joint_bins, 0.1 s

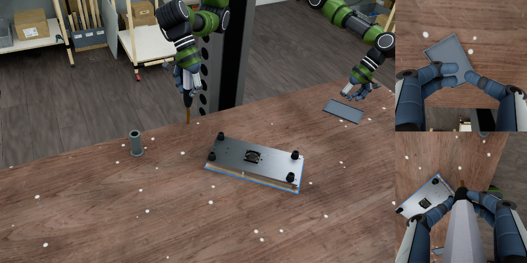R joints 61 0 120 36 -98 127, 327 -529 1024, 0 0 -100, -100 -7 0, 19, tips 0 -17 145, 12 17 145, -12 19 145. L joints -6 17 69 40 -92 81, 547 96 854, 0 0 -100, -26 -97 0, 9, tips 0 14 130, 12 -12 131, -12 -12 131. Torso joints 743. Base. Camera 1071 -1044 1683, -59 44 -68, 59 81 2

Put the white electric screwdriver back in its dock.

137 134 123 127 130 129 8 128 128 128 128 128 128 128 128 128 128 128 128 128 128 128 18 128 128 128 128 128 128 128 128 128 128 128 128 128
